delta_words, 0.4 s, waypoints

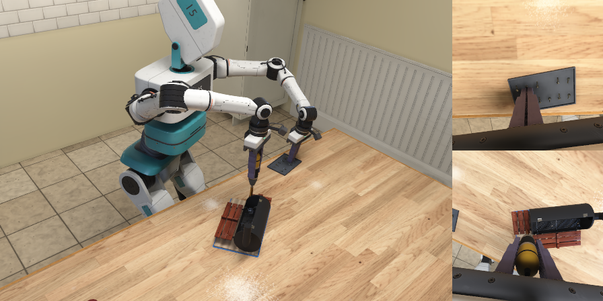R 155 902 1231, 0 100 -1, -48 -1 -88, 36. L 361 1077 1581, -12 99 11, -67 0 -75, 2. Base. Camera 1094, 3 55 83, 100 -6 0

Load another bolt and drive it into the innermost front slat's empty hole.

R right 3 down 1 near 2 ccw 1 close 10 L down 2 tipaway 0 close 2 B500500500
